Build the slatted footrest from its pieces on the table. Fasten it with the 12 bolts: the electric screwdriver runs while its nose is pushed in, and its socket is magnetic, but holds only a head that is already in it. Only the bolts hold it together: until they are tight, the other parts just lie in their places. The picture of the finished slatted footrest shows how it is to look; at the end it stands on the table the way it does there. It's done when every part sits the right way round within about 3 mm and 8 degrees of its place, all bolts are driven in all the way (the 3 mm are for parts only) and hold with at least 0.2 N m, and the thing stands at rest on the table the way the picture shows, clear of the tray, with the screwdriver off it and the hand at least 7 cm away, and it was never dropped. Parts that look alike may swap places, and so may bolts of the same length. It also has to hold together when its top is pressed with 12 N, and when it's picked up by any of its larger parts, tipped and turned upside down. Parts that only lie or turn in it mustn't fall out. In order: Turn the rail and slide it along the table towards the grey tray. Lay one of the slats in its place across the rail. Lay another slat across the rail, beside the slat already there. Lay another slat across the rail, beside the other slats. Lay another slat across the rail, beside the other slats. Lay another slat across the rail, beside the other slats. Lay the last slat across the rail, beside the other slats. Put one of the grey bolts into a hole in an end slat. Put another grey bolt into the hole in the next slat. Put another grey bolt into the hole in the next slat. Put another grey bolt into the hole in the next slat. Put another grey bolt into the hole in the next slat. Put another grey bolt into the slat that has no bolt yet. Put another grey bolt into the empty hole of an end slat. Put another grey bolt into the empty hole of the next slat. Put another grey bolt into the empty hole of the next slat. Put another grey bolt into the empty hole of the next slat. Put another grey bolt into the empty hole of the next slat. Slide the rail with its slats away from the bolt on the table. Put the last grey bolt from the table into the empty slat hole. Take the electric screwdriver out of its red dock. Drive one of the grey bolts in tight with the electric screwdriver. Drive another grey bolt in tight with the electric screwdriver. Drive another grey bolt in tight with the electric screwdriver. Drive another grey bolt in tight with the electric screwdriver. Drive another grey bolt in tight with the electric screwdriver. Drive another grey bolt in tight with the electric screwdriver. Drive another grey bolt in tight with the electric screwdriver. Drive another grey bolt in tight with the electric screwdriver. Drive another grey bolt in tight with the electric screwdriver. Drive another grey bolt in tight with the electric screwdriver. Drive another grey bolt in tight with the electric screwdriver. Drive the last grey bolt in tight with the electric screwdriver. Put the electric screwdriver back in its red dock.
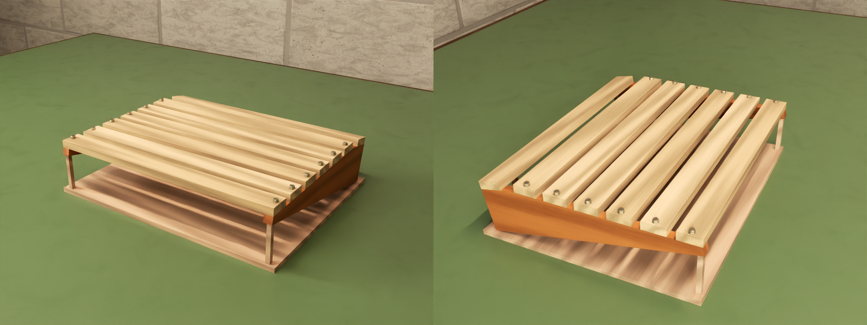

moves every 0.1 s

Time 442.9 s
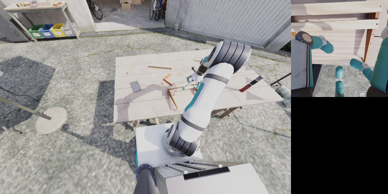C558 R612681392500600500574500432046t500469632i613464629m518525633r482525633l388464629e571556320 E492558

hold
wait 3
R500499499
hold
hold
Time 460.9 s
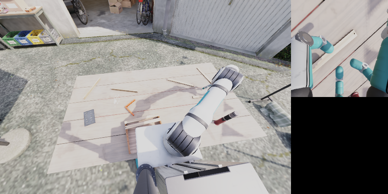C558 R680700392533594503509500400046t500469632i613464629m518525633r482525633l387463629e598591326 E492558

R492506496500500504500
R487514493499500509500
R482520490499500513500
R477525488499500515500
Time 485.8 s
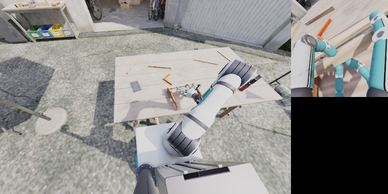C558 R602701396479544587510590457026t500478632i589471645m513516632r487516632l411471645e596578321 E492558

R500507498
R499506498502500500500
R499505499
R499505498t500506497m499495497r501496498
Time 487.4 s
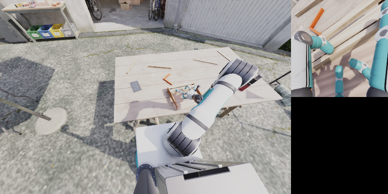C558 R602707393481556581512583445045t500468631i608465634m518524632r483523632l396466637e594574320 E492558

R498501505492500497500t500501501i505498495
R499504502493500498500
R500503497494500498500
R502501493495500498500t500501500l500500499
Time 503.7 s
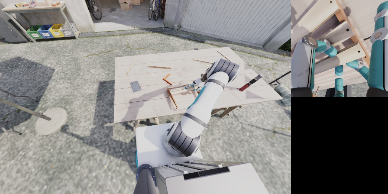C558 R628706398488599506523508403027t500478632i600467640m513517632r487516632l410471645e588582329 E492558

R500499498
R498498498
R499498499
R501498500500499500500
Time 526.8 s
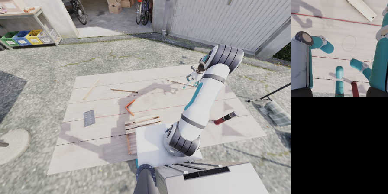C558 R613684399499600500579500439046t500469632i611464631m518525633r482524633l387463629e574563325 E492558

R489506513503476504500
R485509518504467505500
R482511521505461505500
R481512523506457505500
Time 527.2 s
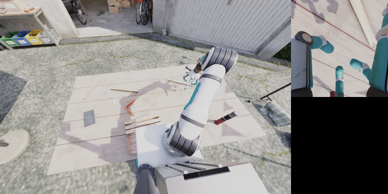C558 R607688406492600503598509480046t500469632i611464631m518525633r482524633l387463629e574568329 E492558

R480512524508456505500
R480512524510456505500
R480513524510456505500
R480513524511457505500
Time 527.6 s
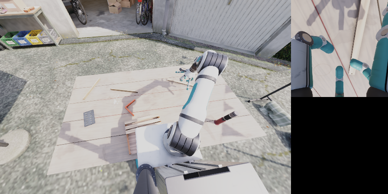C558 R599694417481598507588514545046t500469632i611464631m518525633r482524633l387463629e574577335 E492558

R480513524513457504500
R481511522513461504500
R484510518512466503500
R488507514510474502500
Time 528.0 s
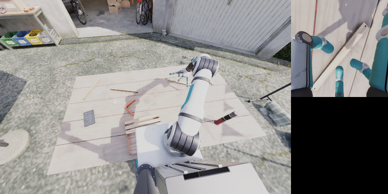C558 R591699427471595509549506587046t500469632i611464631m518525633r482524633l387463629e574588340 E492558

R492504509507482502500
R495502505504490501500
hold
R499499499501500500500
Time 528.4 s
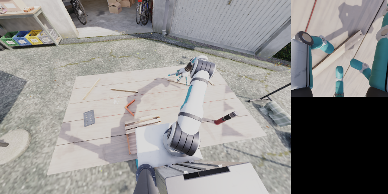C558 R589701430468594510532501595046t500469632i611464631m518525633r482524633l387463629e574591342 E492558

hold
R500498499
hold
hold
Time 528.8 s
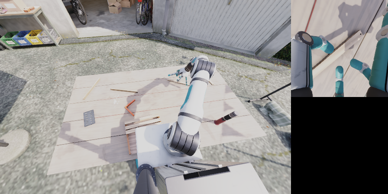C558 R589701430468594511533501594046t500469632i611464631m518525633r482524633l387463629e574591342 E492558

hold
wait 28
R502501500499500498500
R508506502498500495500
R515513504497500489500
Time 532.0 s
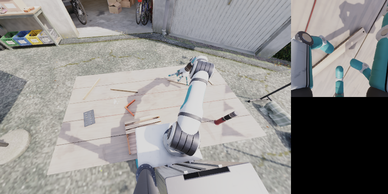C558 R590702431471595509533501594046t500469632i611464631m518525633r482524633l387463629e574593342 E492558

R523521506495500484500
R526525507494501482500
R524527505495501483500
R517523503496500487500
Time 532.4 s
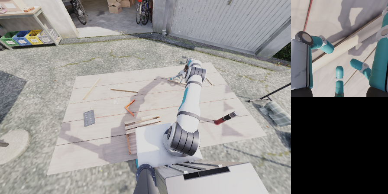C558 R602713433495600501534501594046t500469632i611464631m518525633r482525633l387463629e572606346 E492558

R509516502498500493500
R503509501
R501503499500500498500
R500500499
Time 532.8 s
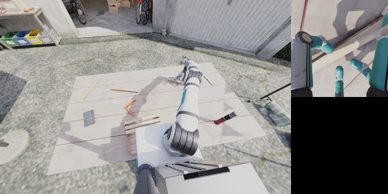C558 R604717434500600499533501594046t500469632i611464631m518525633r482525633l387463629e571613347 E492558

hold
hold
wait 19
R499503499
R499509500
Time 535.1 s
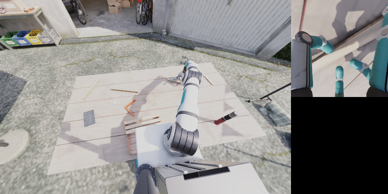C558 R604718434500600499534501594046t500469632i611464631m518525633r482524633l387463629e571613347 E492558

R499511500
R500508499
R500504498
R499503498
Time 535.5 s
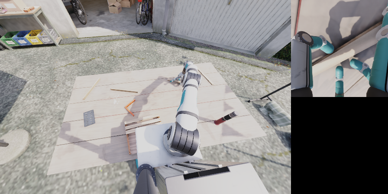C558 R604722434500600499534501594046t500469632i611464631m518525633r482525633l387463629e571617347 E492558

R499502498
hold
hold
Rm499499500r501499500
Rt500503501m497496500r503496500
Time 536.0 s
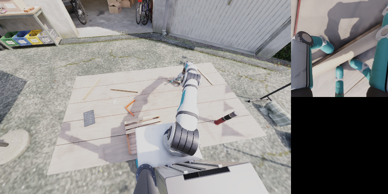C558 R604723434500600499534501594045t500469632i611464631m518525633r483524633l387463629e571618347 E492558

Rt500506501m495493500r505494500
Rt500509500m494492500r506492500
Rt500510500m494491500r507491500
Rt500511499m494491499r506491499
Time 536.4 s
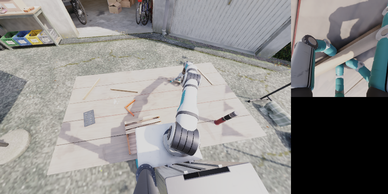C558 R604723434500600499534501594026t500478634i611464631m512517634r489516634l387463629e571618347 E492558

Rt500500499m499499499r501499499
Rt500503496i500500499m499498497r501497497l502501502
Rt500507493i497501502m498495495r502495495l506502505
Rt500509493i494502505m497494495r503493494
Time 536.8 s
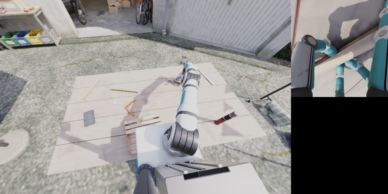C558 R604723434500600499534501594024t500478633i607465634m511516632r490516633l391465632e571618347 E492558

Ri494502505l506502505
Rt500509495i496502503m497494496r503493496l506502505
Ri498501502l506502505
R499497499l506502504
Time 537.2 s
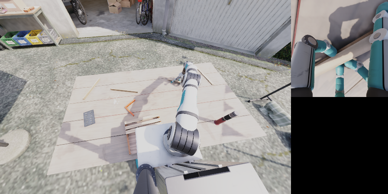C558 R604723434500600499534501594024t500478632i600468640m510516632r490516632l397466637e571618347 E492558

R499494499l506502504
R499488499m498493497r502493496l507502504
R499483499i499500500l507502504
R499473499l507502504
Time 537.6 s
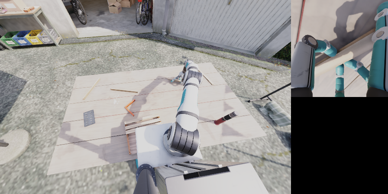C558 R603717434500600499534501594024t500478633i599468640m510516632r490516632l405469642e571614347 E492558

R499465499t500509494i498501501l506502503
R500458500i495502503
R500458499500500501500i494502503l503501501
R500462498m499493496
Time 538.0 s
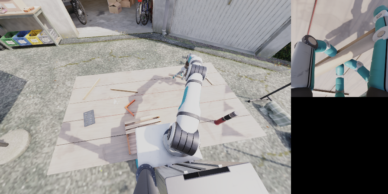C558 R603701434500600500534500594024t500478633i594469643m510516632r490516632l411471645e570601345 E492558

R499470498i496501502r502492496
R499481499i496501502
Rr501492496
hold
